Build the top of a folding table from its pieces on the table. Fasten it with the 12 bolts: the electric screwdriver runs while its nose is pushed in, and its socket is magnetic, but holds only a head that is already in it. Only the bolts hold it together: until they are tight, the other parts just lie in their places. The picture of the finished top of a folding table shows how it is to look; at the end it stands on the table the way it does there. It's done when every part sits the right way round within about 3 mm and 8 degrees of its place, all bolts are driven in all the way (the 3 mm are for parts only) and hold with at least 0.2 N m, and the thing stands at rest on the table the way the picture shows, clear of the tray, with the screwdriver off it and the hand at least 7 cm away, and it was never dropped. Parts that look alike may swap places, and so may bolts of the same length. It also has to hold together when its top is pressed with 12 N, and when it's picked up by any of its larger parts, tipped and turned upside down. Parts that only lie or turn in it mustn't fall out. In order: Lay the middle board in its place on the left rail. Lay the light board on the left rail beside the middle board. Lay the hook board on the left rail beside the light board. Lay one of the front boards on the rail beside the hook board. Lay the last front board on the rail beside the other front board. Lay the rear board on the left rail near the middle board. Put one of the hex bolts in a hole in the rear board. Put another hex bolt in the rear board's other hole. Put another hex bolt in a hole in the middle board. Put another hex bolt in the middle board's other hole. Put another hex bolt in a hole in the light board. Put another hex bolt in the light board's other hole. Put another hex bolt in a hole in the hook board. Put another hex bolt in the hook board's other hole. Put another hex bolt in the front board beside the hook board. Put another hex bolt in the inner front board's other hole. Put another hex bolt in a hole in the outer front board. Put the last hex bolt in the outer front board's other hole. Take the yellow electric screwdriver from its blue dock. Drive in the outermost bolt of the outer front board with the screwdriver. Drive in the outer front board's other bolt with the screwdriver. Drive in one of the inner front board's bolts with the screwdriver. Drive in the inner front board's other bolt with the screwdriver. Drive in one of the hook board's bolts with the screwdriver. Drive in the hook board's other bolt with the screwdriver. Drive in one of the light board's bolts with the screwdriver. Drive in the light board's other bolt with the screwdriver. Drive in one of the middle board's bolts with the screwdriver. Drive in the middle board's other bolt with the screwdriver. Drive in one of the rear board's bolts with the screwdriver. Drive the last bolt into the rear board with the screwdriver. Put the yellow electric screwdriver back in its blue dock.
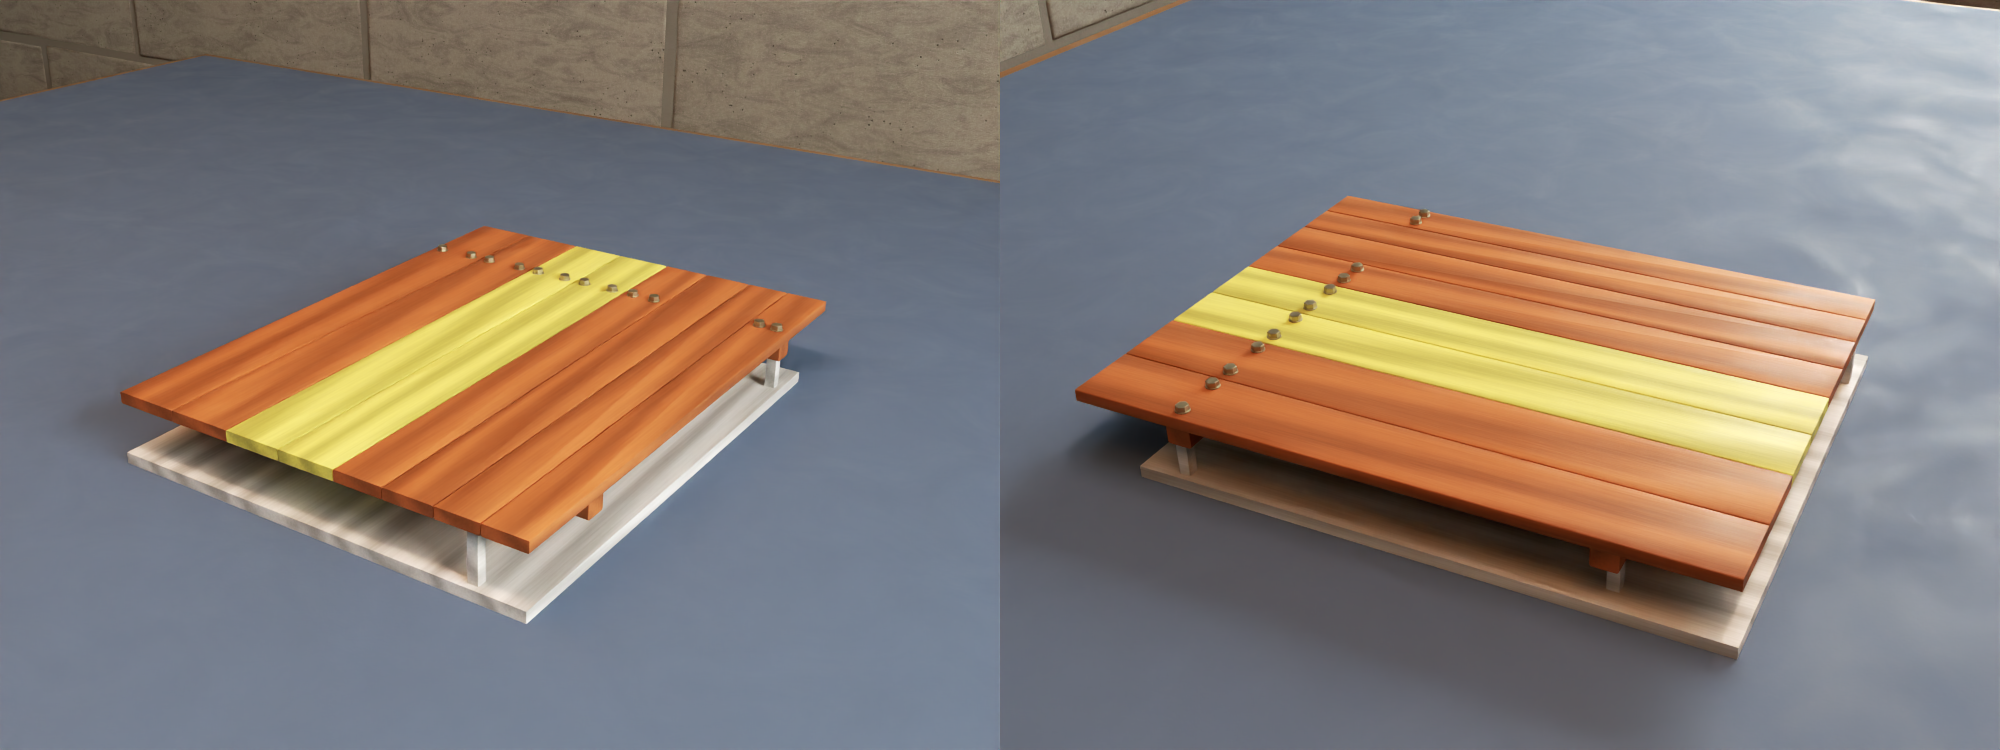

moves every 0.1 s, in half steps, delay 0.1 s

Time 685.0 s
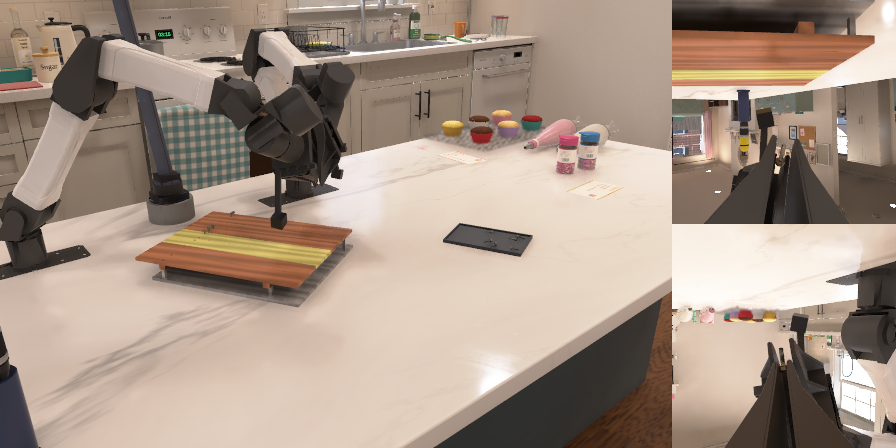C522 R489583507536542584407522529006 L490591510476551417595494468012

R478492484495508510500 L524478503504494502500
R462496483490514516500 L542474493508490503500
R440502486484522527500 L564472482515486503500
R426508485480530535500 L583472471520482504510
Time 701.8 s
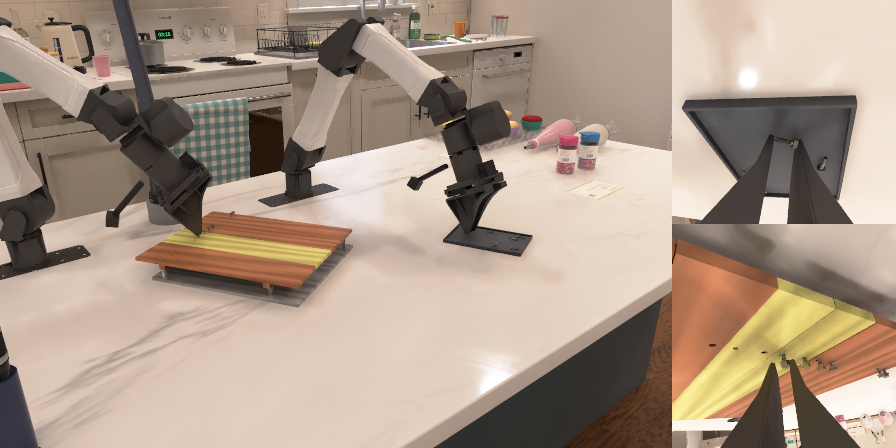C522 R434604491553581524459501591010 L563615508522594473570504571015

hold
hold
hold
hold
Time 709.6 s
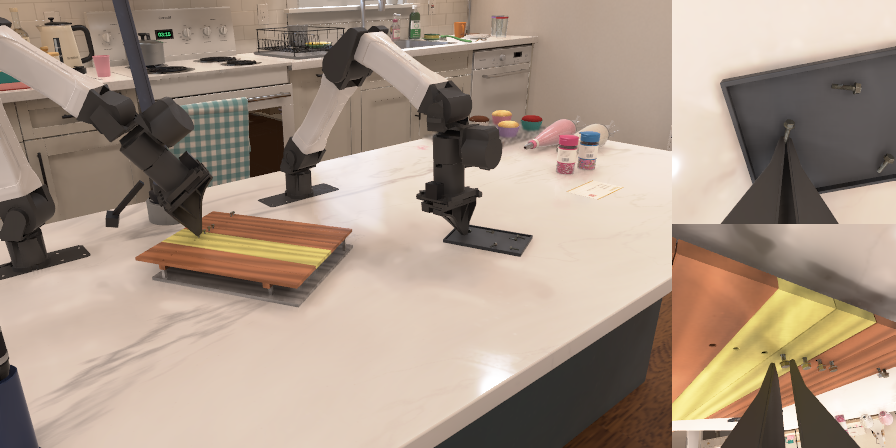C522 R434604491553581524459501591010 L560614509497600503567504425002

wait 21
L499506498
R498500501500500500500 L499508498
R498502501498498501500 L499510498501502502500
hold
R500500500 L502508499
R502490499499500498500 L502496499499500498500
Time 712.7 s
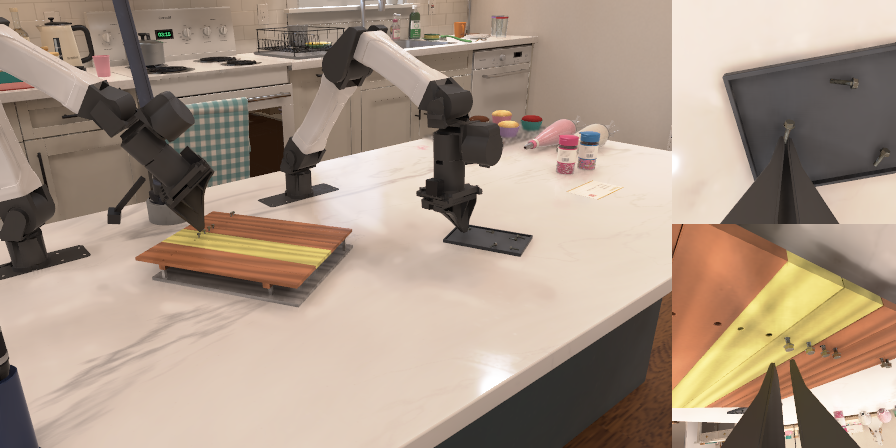C522 R437601490556580521457506590010 L559612508496600502568504427002

R591474474464488468500 L455454470481464511500
R606466472457490463500 L439458460479456518500
R610460477455492460500 L428462456478450524500
R614448479451494455500 L417462455479446531500
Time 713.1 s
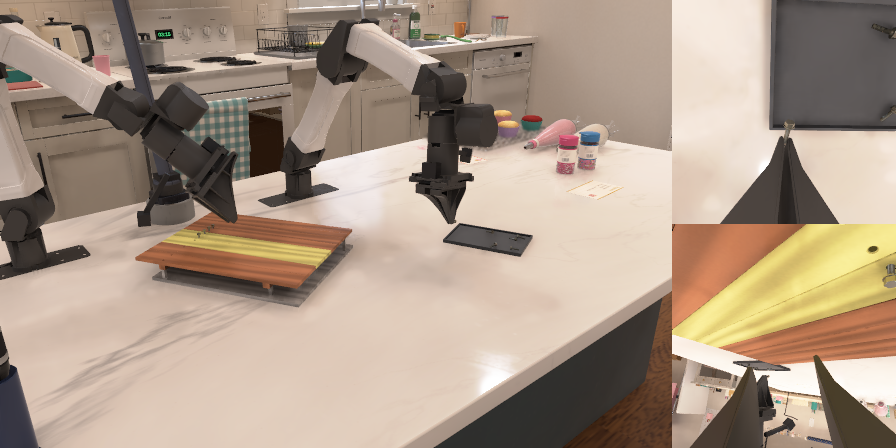C522 R458594485574567505457542580040 L547605501486598485587505450002

R608440481449496456500 L415458457482446534500
R603432485448500455500 L410452456483446538500
R591428493450504454500 L411448458487450540500
R581422499450510454500 L411438458489452546500
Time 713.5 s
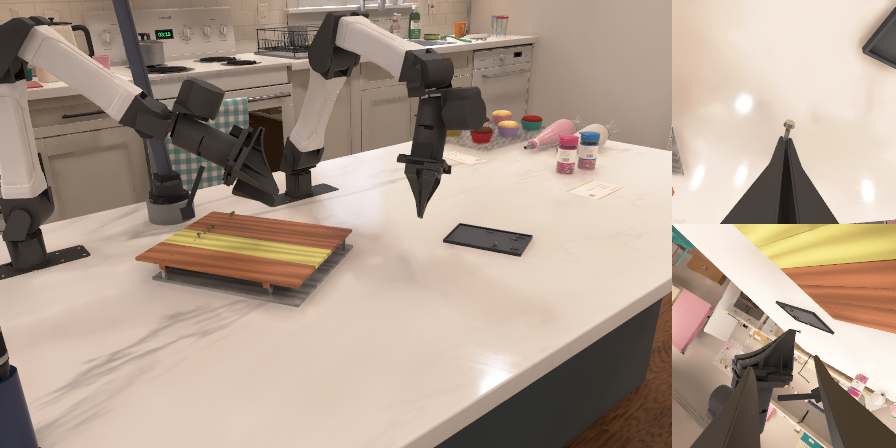C522 R477582482591539486476577559040 L530596493471590466595525483002

R568418505451516452500 L414432461492456546500
R547416512455524451500 L416424464494458548500
R527422516460528453500 L418418465498462549500
R507434518466534458500 L417414468500464552500
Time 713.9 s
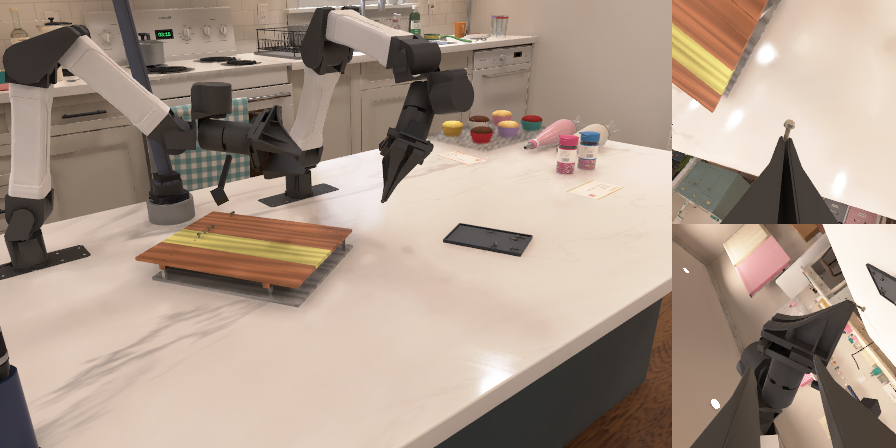C522 R487568483595506468506593536040 L516585486457578454586551506002

R493452514476534466500 L418414473502468554500
R491470508486528475500 L422410477504472554500
R498482501493520482500 L428410483507476554500
R506492495 L437416488508480549500
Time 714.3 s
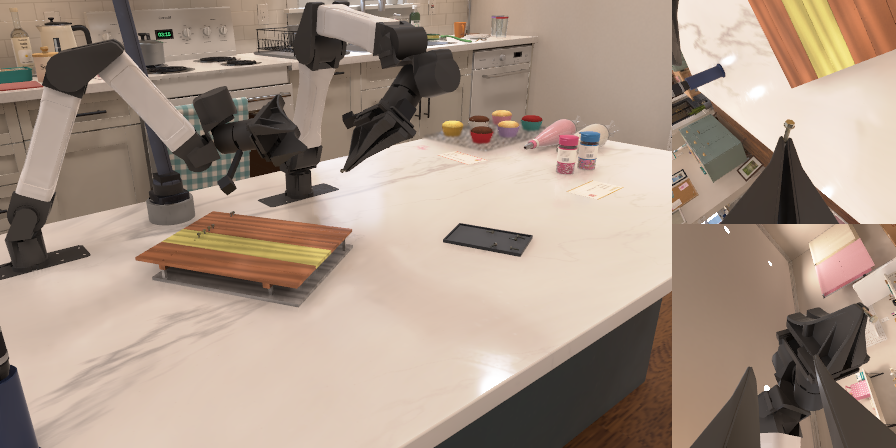C522 R486559485585481450532593519040 L501569481442560445558578524002

R509498489497504497500 L445424492508484543500
R507498496 L461442494506490532500
L476462497504496520500
R503500497 L489480499501498510500
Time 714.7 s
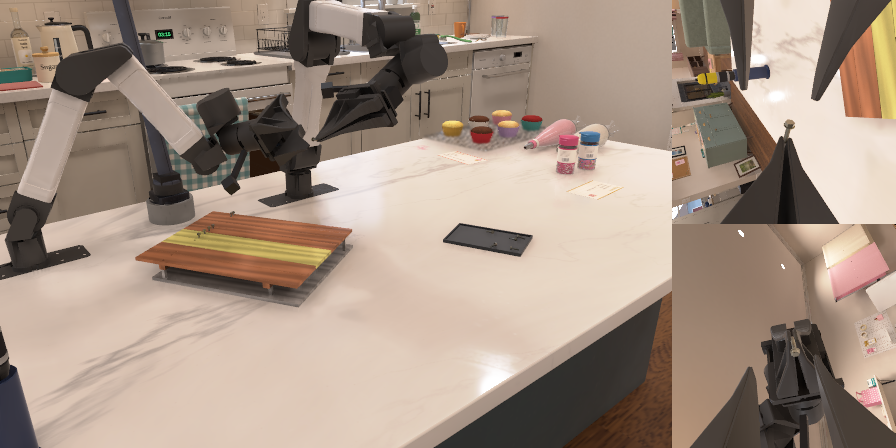C522 R487558484583478448535592517040 L491556479433546442533589533002

hold
hold
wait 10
R506500495
R510498494
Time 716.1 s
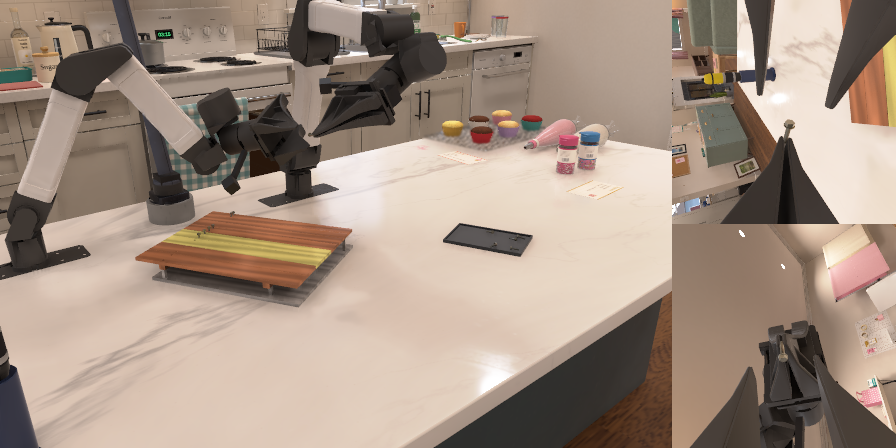C522 R487558483583478448535592517040 L491555479433545442531589533002

R512496492499500498500
R515496493
R518498493499500498500
R516498494
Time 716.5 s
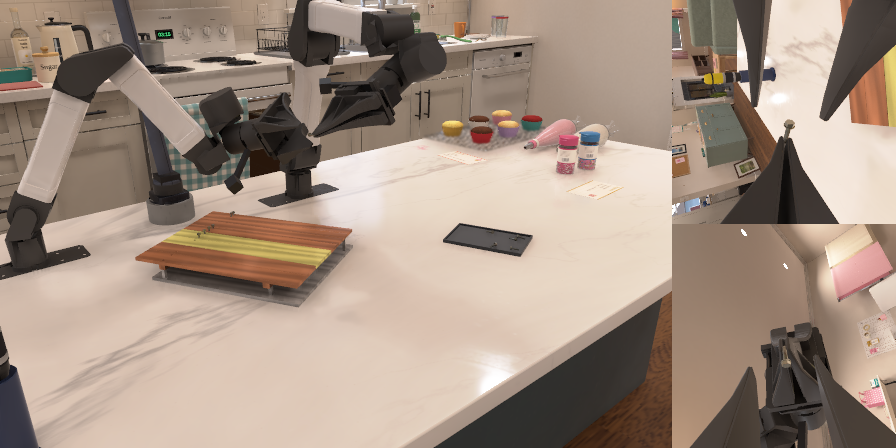C522 R489557482582477448536592516040 L491555479433545442531589533002

R512500495497500500500
hold
hold
hold
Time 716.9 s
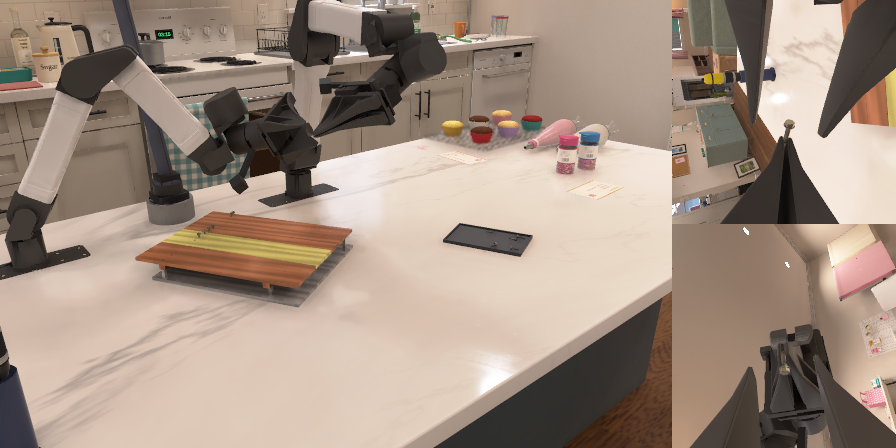C522 R491557481582476448536592515040 L491555479433545442531589533002

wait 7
R503500497500500500500
R502496499
R500496500502500499460
hold
hold
hold
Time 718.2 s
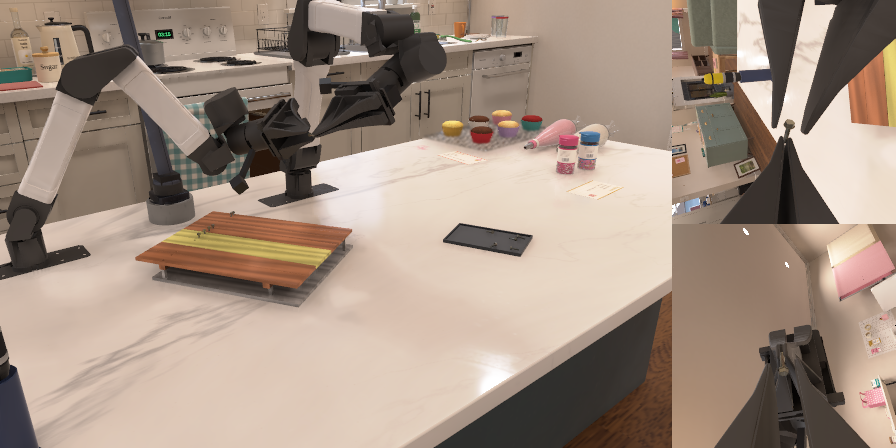C522 R491557482582477448536592516007 L491555479433545442531589533002

hold
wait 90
L497494500498500501514
L497494500498500501510
hold
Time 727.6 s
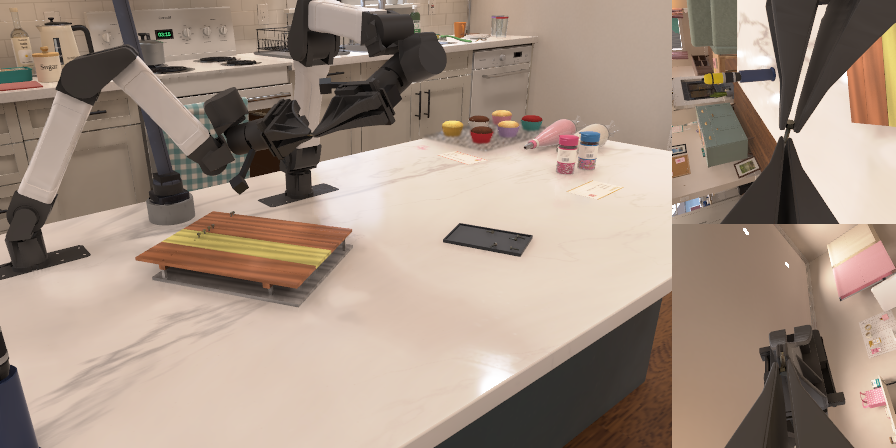C522 R491557481582477448536592516006 L491555479433545442531589533009

hold
R497494500 L498496501
R494490505 L505496503
R492492507498498501500 L514500504502500499500
R501498507496492511500 L530510504503496495500
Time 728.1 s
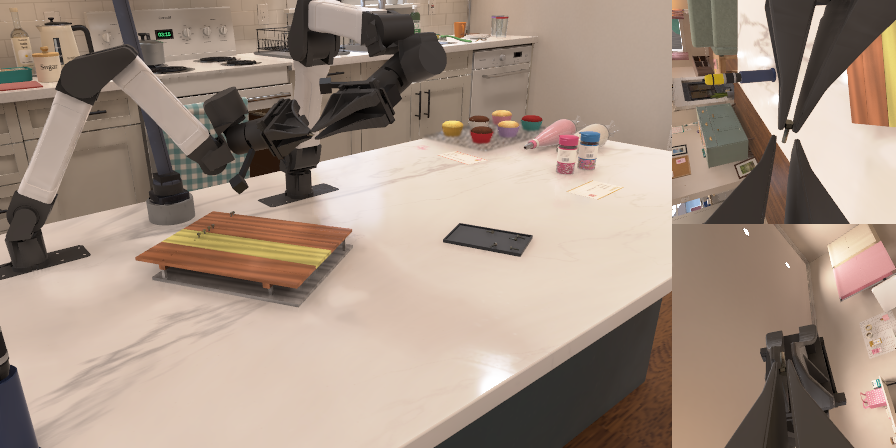C522 R490556482582477448536592516006 L492555480433546442531589534012

R514510507495486525500 L545526501507494486500
R526518509496478538500 L560548496510492478500
R528528505498472549500 L573564490511490472500
R520542496503472558500 L580574486514486470500
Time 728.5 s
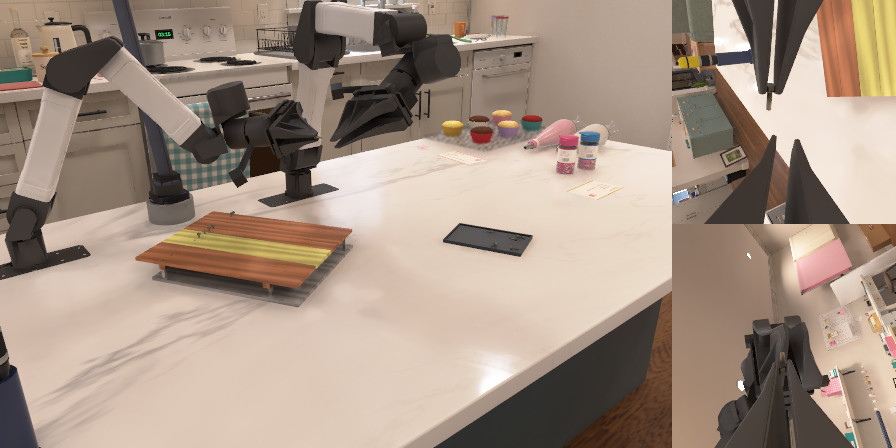C522 R494559484591492459516597515006 L501561479441555441539584539012

R503552492508474562500 L589580484515484466500
R478562493515476564500 L593580486517484464500
R454568495519480565500 L597578490515484466500
R432572495524484564500 L600574493515484466500
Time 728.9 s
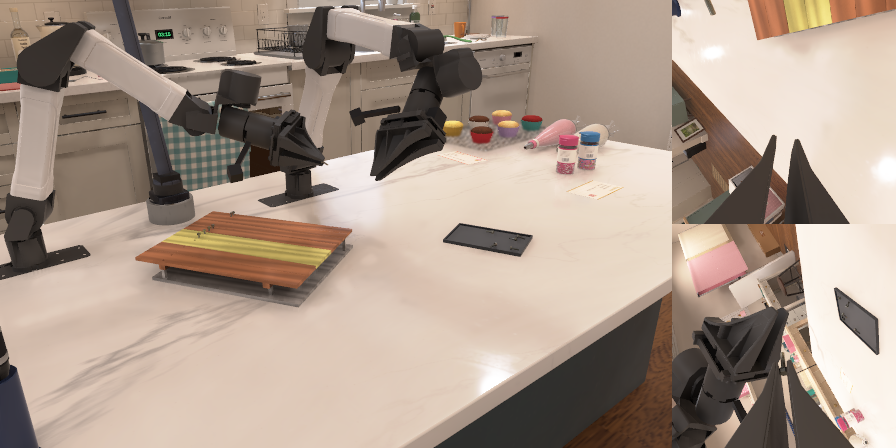C522 R493571483591534477471594520006 L518576477461572443551569552012

R418572497524488561500 L600570496515482466500
R408568500527492559500 L601566498515482466500
R403560507528496557500 L603564504517480467500
R396550511529500555500 L606564509517480467500
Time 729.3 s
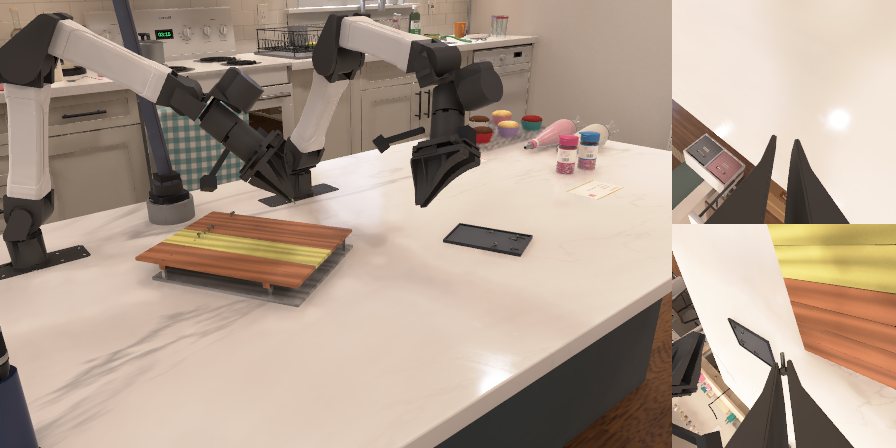C522 R477587483569572492433568529006 L537589476485584448557550565012

R386540511529504555500 L607562517518480466500
R383528511529506552500 L605558521518478466500
R381518512527508550500 L609552522517476464500
R388508517526510546500 L607548526517476467500
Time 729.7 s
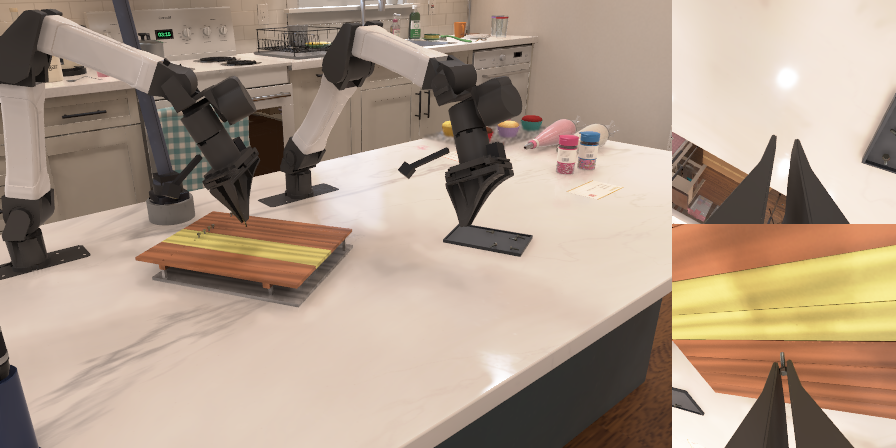C522 R452596485533594508413527541006 L559602480516591461555525580012

R395502522525510542500 L604546529518476469500
R416502519520510533500 L591542530518478472500
R441508514514508522500 L577532526515482474500
R467516507507504515500 L557522517508486482500
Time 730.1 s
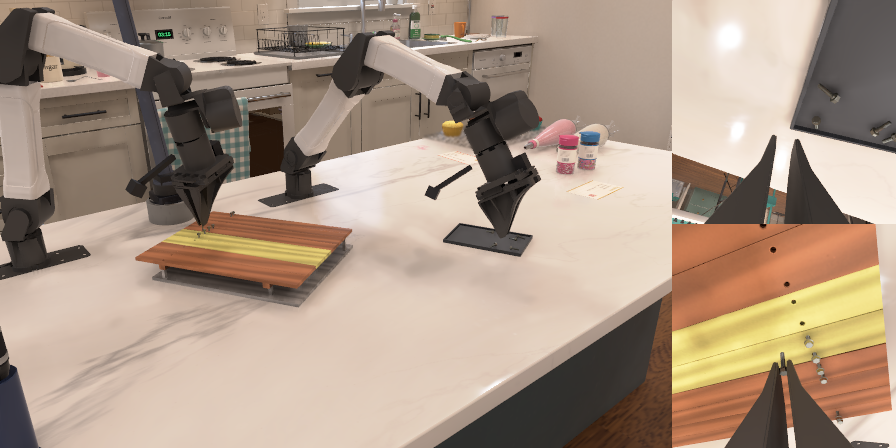C522 R436597488512598519412501548006 L575609486536590474546507588012

R484518503504502507500 L538512510505490488500
R496512501 L522506505
hold
hold
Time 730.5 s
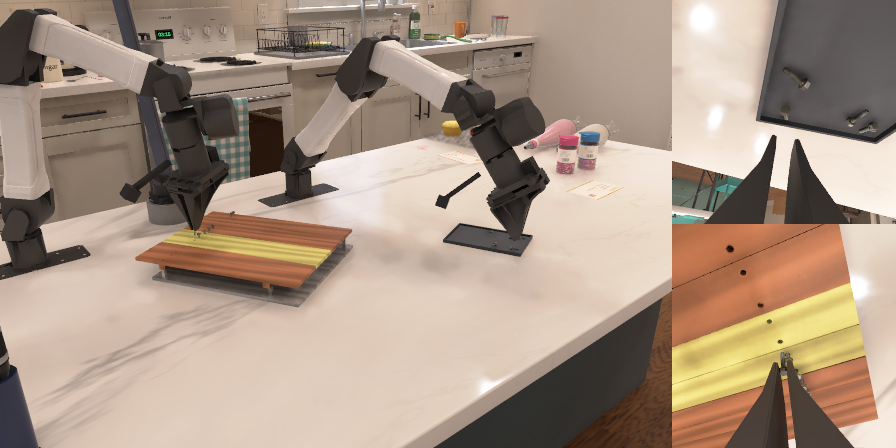C522 R433600489508598521413497548006 L581611487543588480542501591012

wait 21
R498504501500500503500 L503508500
R500504503495500504500 L500514497502496499500
R500506500494500505500 L500522500503494500500
R502508499494500505500 L502526499501492502500
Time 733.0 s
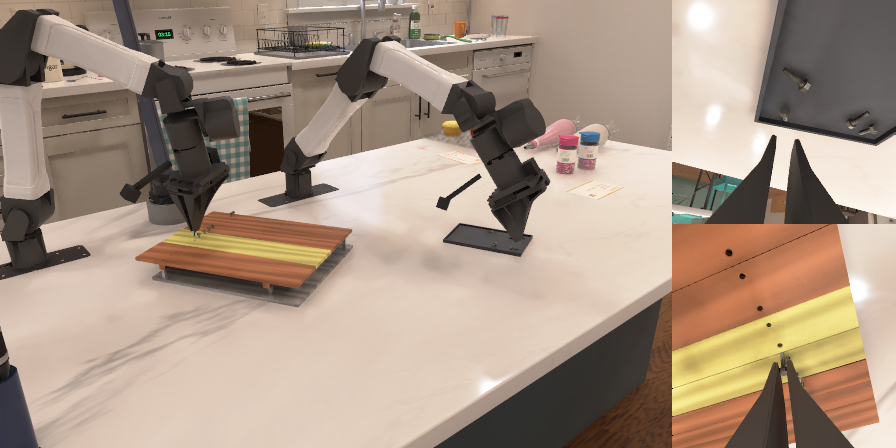C522 R433600489506598519413496548006 L581612487543588480541500591012

R500510497494500505500 L500528497500492500500
R499512498 L497530497501494502500
R500510500 L497526500
R500508500498500501500 L497520500
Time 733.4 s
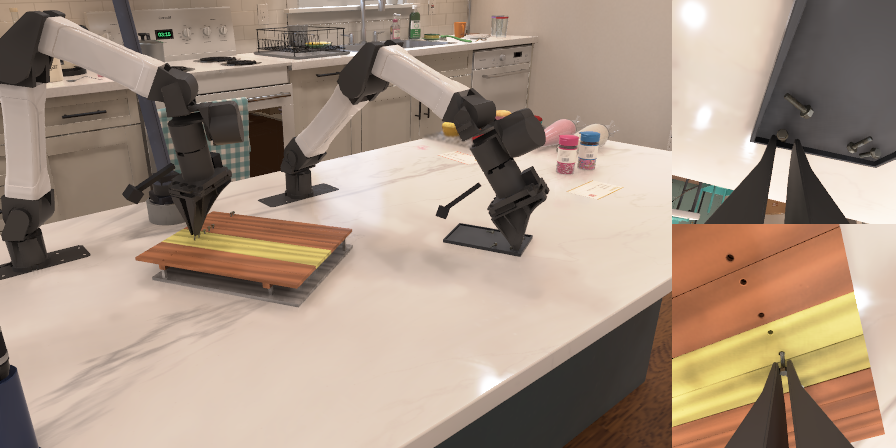C522 R433602489504599516412496548006 L581615487544588482537500593012

R499506498
R499502496
hold
R500502503
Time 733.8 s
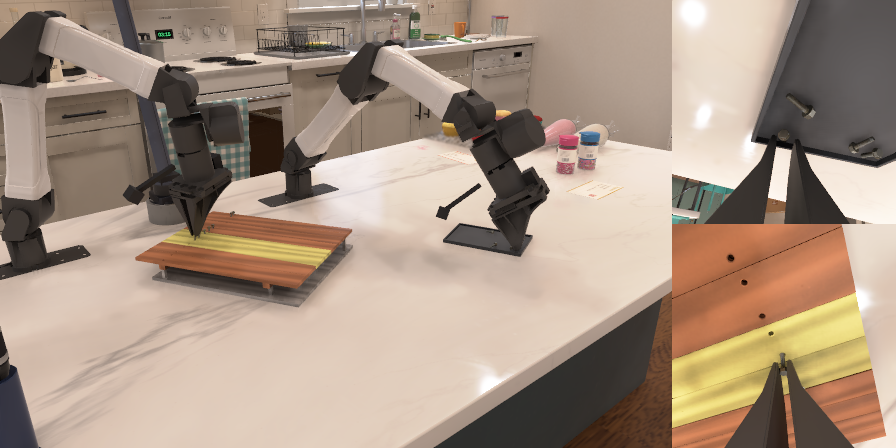C522 R433602488504599516413496548006 L581615487544588482537500593012

hold
R498498501499500498500
R499496498
R496496495499500498500
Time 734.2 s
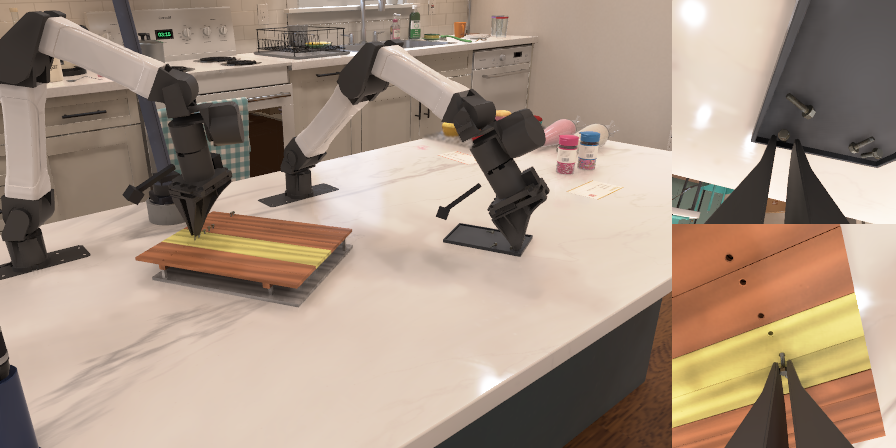C522 R433602489504599516412496548006 L581615487544588482537500593012

R496500493
R496502495498500501500
R499502498500500503500
R500502503
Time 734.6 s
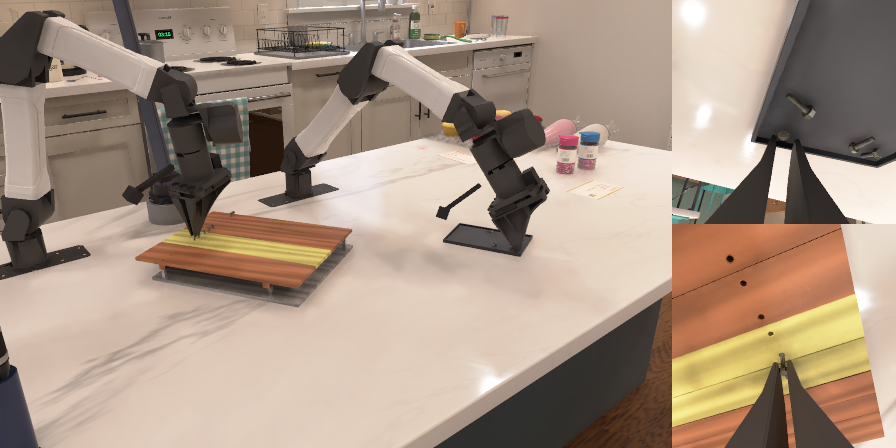C522 R433602488504599516412496548006 L581615487544588482537500593012

R500500500503502497500
R500498497510502494500
R498498501515500490500
R500498500518502487500
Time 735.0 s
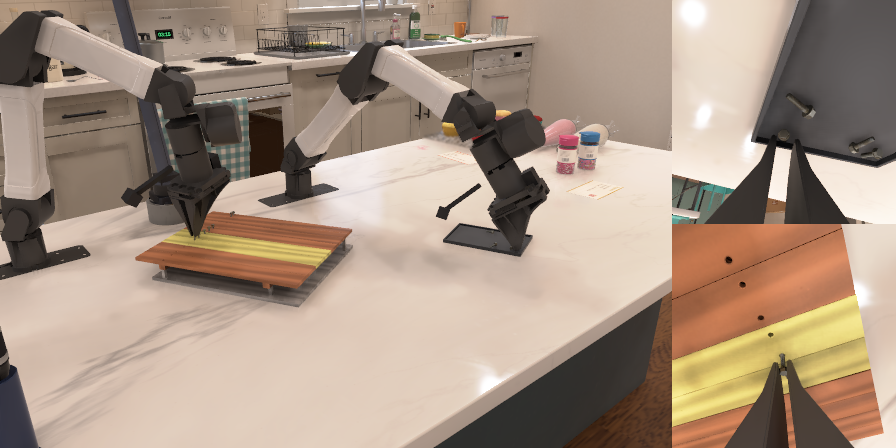C522 R433602488506598520413496548006 L581615487544588482537500593012

R500498500518502487500 L496520501
R500498500519500486500
R498504501515500490500 L496520501
R497510500507500496500
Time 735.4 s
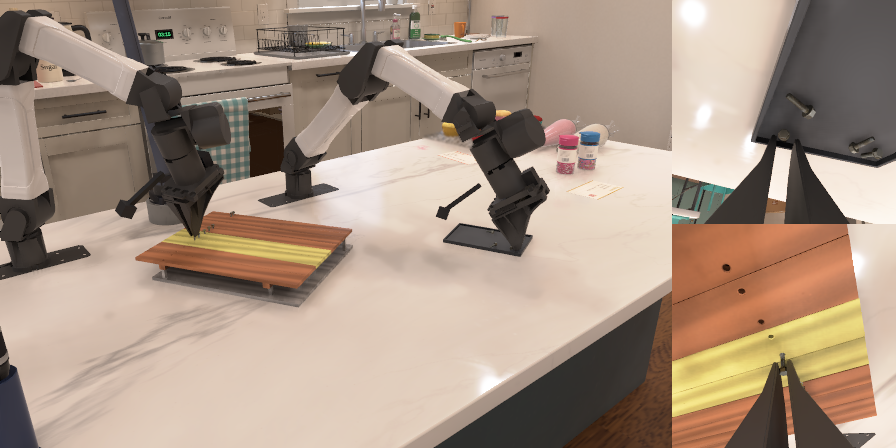C522 R432602488515594532413497548006 L581615487544588482537500593012

R498510501
R498506501
R499504498
hold
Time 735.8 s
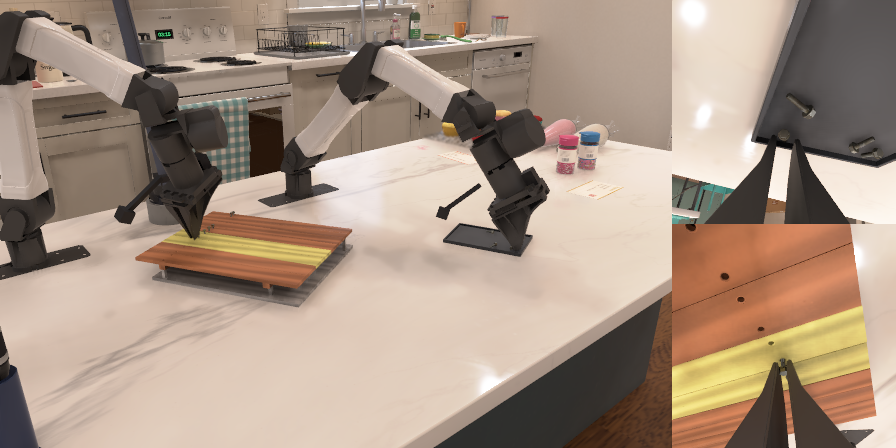C522 R432604488515593533413497548006 L581615487544588482537500593012

R498504501501500502500
hold
hold
hold
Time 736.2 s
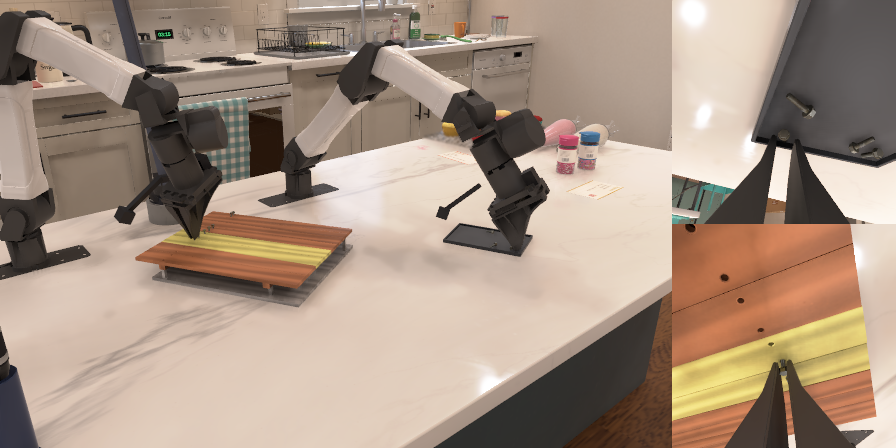C522 R432604488515593533413497548006 L581615487544588482537500593012

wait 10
R498502501
R498500501 L496514501
R499498498500500500514 L495512504503500503497
R500498500500500500504 L495512504
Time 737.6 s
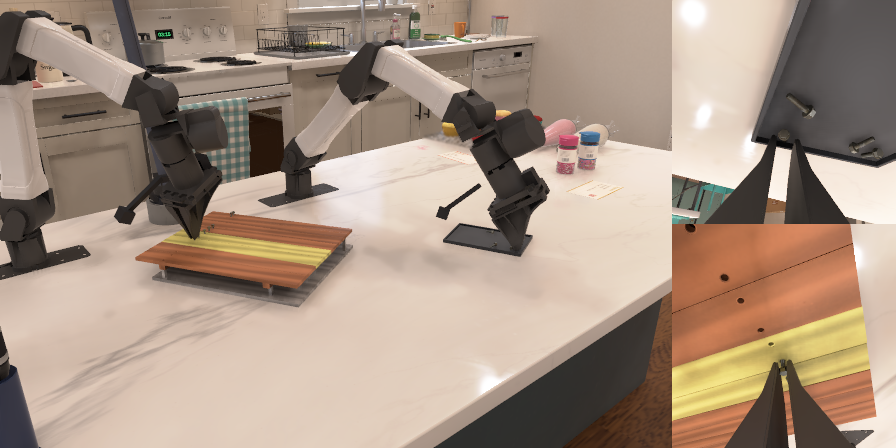C522 R432604488515593533413497548006 L581615487544588482537500593012

hold
L495512504503500503497
hold
hold
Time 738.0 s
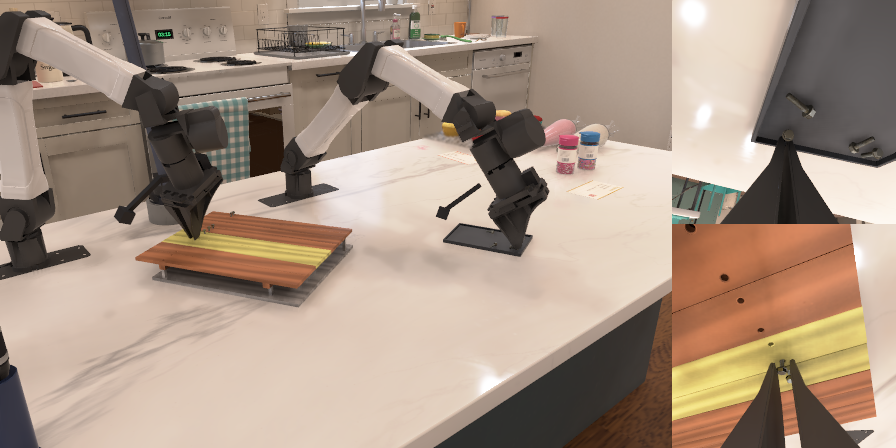C522 R432604489515593533412497548010 L581615487544588482537500593002

hold
L494510502503500503497
hold
L495510504
L495510504503500503507
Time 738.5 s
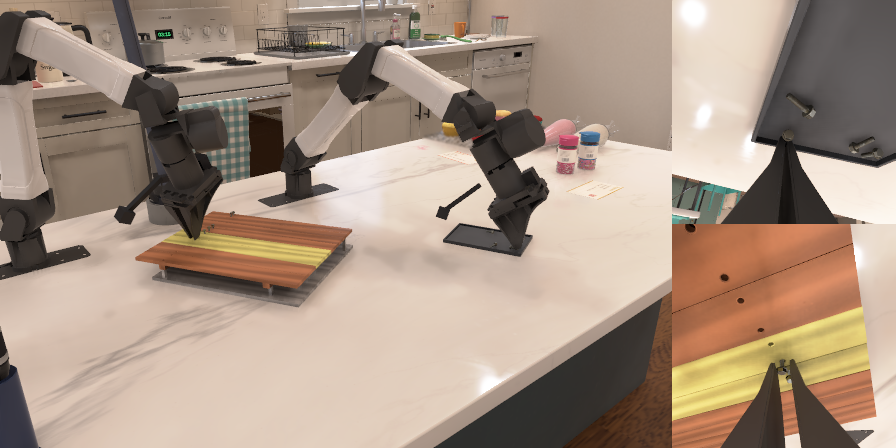C522 R432604488515593533413497548010 L581615487544588482537500593002

hold
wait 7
L496506501501500502500
L497496500
L498488504500500500500
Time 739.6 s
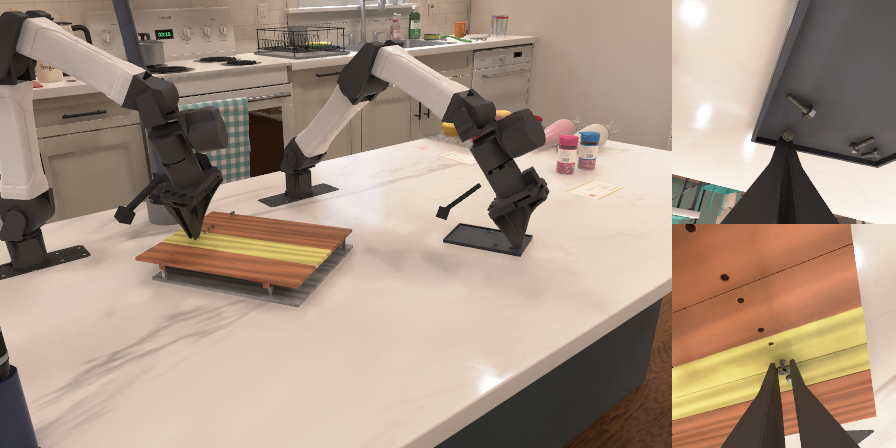C522 R432604488515593533412497548010 L581615487544588482537500593002

L499480508
L494478511
L493472516497502497500
L485472531
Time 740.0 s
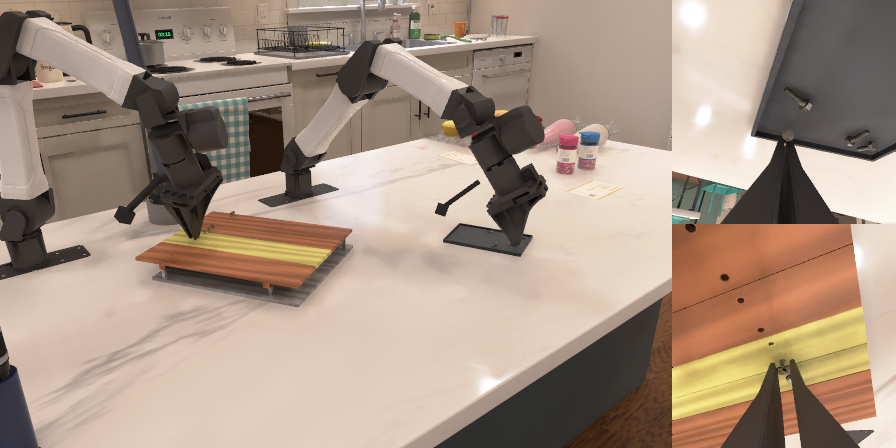C522 R432604488515593533413497548010 L581613488544588482537500593002

L474480546497504500500
L462492554
L455500558501504502500
L450502556501504502500
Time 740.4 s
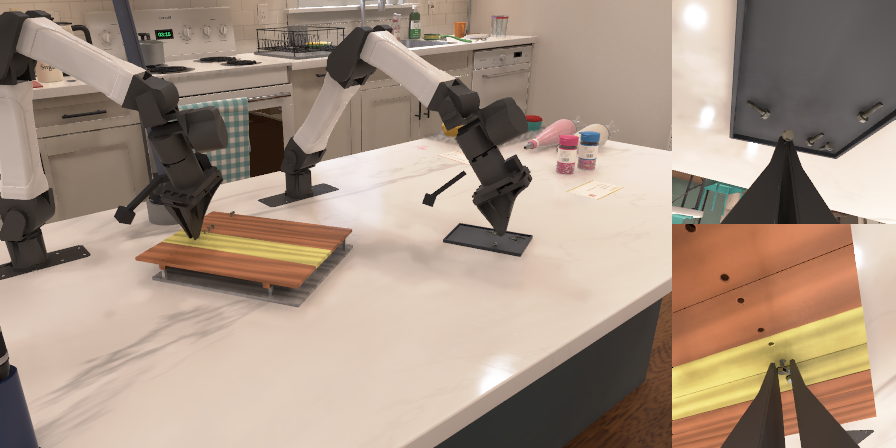C522 R432604488515593533413497548010 L576610495545587479539502592002

L452502555500504503500
L458504546498504501500
L468508536
L477514525500502500500
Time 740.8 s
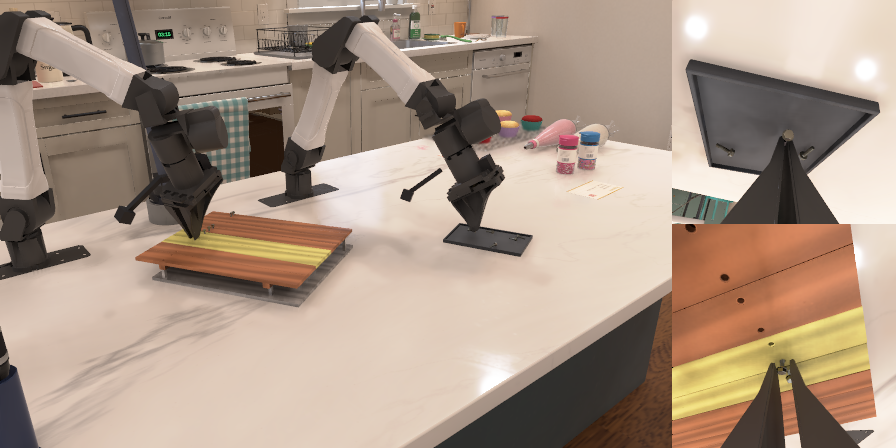C522 R432604488515593533413497548010 L567611506543588479541502591002

L486522515501502502500
L494520508
L498514504
L498508501500500503500
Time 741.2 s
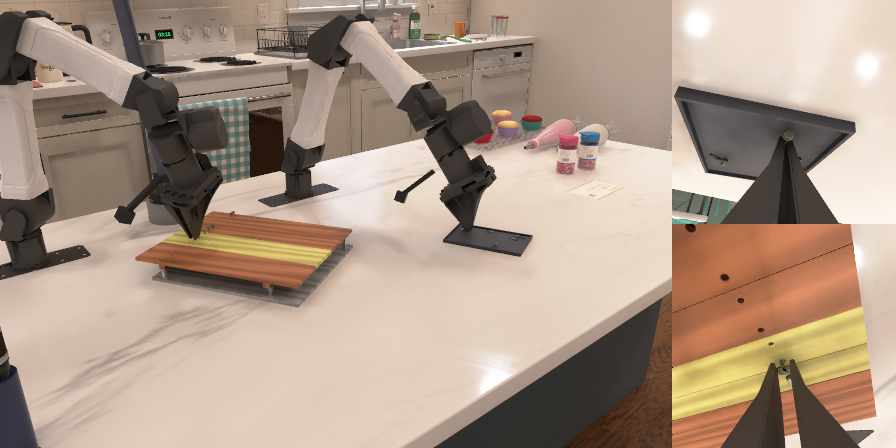C522 R432604488515593533413497548010 L563615510543588479542501591002

hold
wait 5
L500502500500500500500
L502498499499500498515
L503498500499500498509
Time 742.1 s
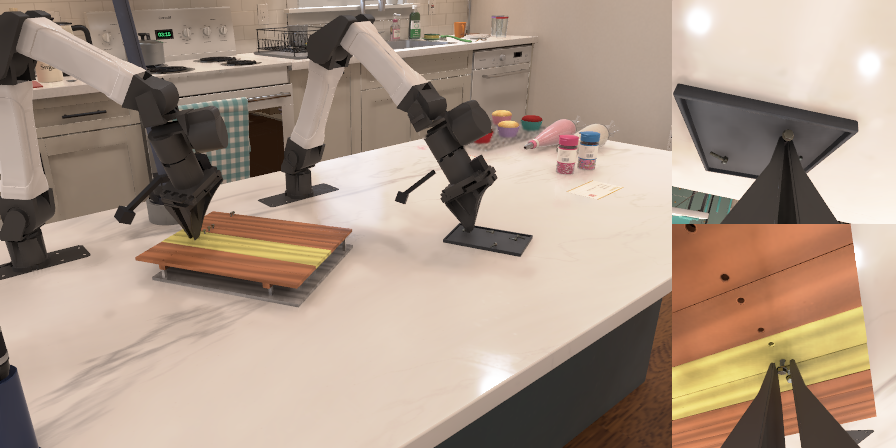C522 R432604489515593533412497548010 L563616509543588479542501591002

hold
L501498502
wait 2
L500496500500500500500
hold
L503496500
hold
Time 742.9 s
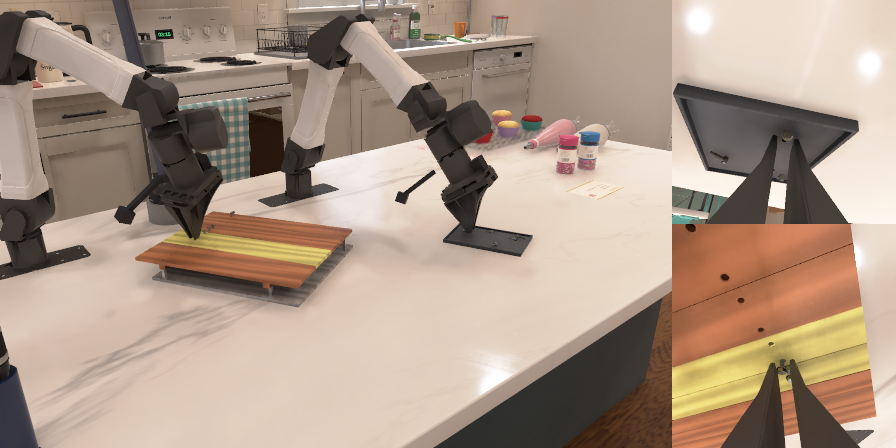C522 R432604488515593533413497548010 L564616509543588479542501591011

L502494499
L502486499
L503482495501498504500
L510484494505494515500
L512488490511490525500
L509492495517484538500
